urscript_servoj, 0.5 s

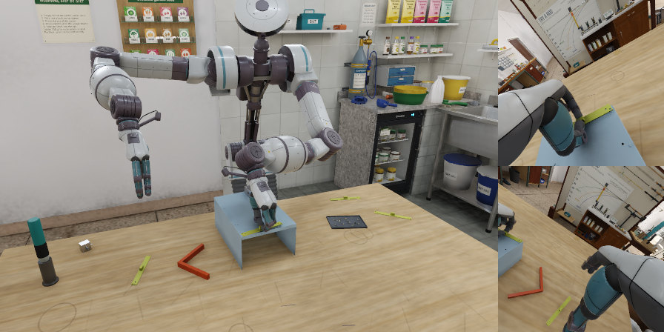R joints 38 99 -36 108 82 -39 20, 582 -605 309, 0 0 -100, 100 0 0, 119, tips 21 -13 152, 30 130 154, 6 130 154. L joints 67 -2 -70 80 7 -91 77, 721 -244 139, 9 0 -100, -98 -17 -9, 0, tips 24 -46 133, 27 -70 135, 9 -56 78. Torso joints 530. Base. Camera 1628 -609 752, -88 31 -37, 33 94 -1
servoj([0.6549, 1.7303, -0.6231, 1.8846, 1.4261, -0.6844, 0.3513]) # right
rq_move(0) # right
set_thumb([0.021, -0.013, 0.152]) # right
set_index([0.030, 0.130, 0.154]) # right
set_middle([0.006, 0.130, 0.154]) # right
servoj([1.1731, -0.0263, -1.2293, 1.4042, 0.1222, -1.5838, 1.3508]) # left
rq_move(255) # left
set_thumb([0.024, -0.046, 0.133]) # left
set_index([0.027, -0.070, 0.135]) # left
set_middle([0.009, -0.056, 0.078]) # left
set_torso([0.530])
set_base([0.000, 0.000, 0.0000])

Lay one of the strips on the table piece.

servoj([0.6549, 1.7306, -0.6237, 1.8846, 1.4270, -0.6833, 0.3496]) # right
set_middle([0.006, 0.130, 0.155]) # right
servoj([1.1744, -0.0261, -1.2279, 1.4071, 0.1236, -1.5868, 1.3486]) # left
set_thumb([0.025, -0.054, 0.130]) # left
set_index([0.029, -0.063, 0.132]) # left
set_middle([0.009, -0.055, 0.079]) # left
